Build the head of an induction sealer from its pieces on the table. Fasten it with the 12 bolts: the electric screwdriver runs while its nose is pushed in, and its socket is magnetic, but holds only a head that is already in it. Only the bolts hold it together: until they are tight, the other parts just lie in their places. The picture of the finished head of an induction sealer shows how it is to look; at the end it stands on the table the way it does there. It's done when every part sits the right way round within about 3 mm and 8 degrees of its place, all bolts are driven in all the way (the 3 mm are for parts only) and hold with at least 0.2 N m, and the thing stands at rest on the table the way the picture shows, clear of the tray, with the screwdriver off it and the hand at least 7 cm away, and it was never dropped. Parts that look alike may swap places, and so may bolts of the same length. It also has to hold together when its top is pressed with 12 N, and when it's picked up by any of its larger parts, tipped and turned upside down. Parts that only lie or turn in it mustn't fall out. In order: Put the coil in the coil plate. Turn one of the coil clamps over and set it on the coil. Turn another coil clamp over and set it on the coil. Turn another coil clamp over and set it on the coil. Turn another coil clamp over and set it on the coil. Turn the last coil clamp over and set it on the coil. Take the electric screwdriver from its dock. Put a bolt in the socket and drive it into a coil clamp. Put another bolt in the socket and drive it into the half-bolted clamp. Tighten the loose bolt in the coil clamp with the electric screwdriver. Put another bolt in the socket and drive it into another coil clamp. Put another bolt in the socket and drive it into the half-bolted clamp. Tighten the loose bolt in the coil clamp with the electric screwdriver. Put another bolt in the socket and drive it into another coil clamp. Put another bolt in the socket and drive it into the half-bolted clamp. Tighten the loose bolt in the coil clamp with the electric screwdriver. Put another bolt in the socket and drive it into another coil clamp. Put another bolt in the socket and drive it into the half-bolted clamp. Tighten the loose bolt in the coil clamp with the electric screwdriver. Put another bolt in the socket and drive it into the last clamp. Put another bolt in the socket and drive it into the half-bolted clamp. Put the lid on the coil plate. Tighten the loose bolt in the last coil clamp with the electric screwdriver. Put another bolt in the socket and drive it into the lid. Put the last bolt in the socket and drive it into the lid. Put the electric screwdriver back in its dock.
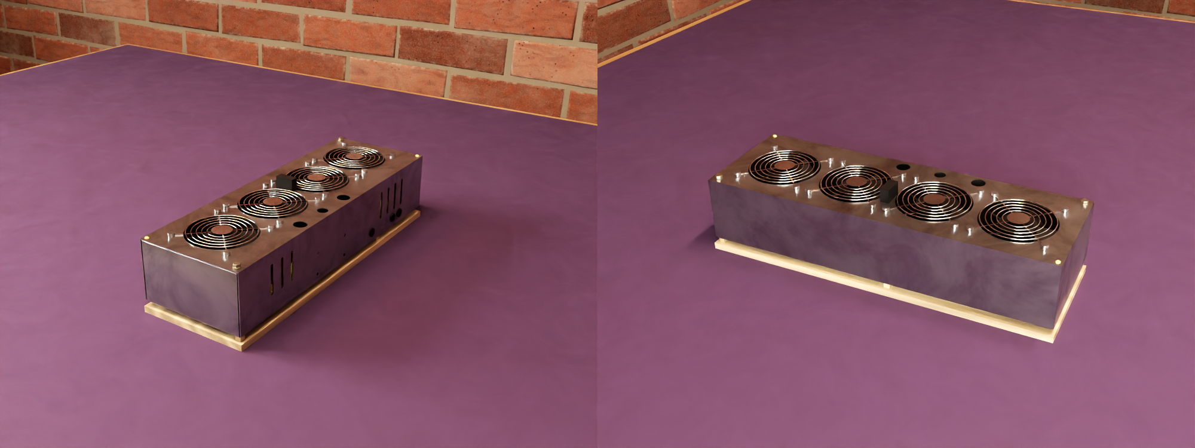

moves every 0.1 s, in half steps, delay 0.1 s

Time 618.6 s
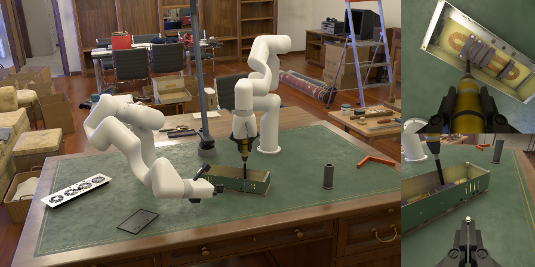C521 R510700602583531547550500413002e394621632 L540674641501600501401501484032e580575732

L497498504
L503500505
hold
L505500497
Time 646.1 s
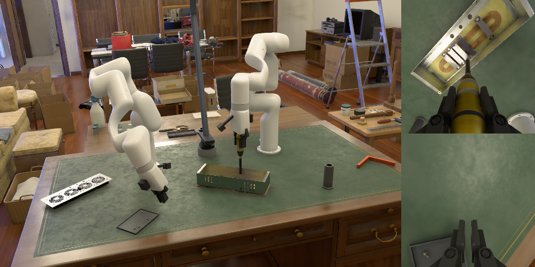C521 R446701588525597509581485443008e406583667 L535669643499600501458499591032e579575735

R406506489470478544500
R420508488475482537500
R447510491482488526500
R467514494491494517500
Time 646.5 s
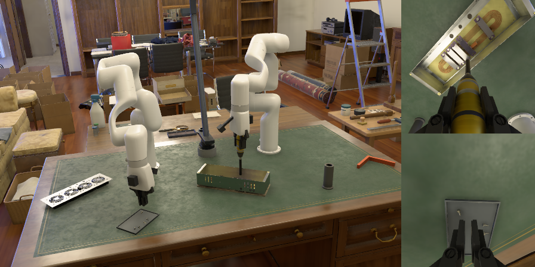C521 R430702586499600493589497455008e413579672 L535669643499600500458499591032e578575735

R489512497496496509500
R497508499
hold
hold
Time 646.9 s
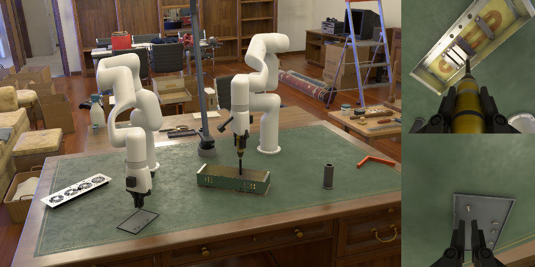C521 R428704585496599491590500457008e412580671 L535669643499600500458499591032e579575735

R500500500
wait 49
R499508498500498500500 L500500500
R500518496 L501506502
R498528497500496500500 L502510503
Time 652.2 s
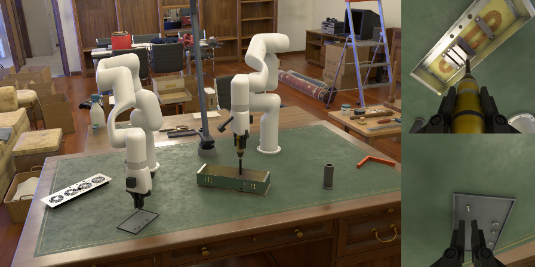C521 R428706585496599491591500458008e411581669 L535669643499600500458499591032e578575735

R500530496 L499514503
R497528499500498500500 L498510501
R501520497 L499510503
R501510497 L500504500
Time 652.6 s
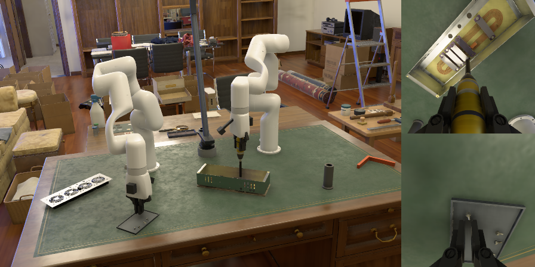C521 R428711584496599491591500459008e408583665 L535672644499600500458499591032e578575734

R500506500 L501502497
R502504499 L502500499
R500504500
L501498502
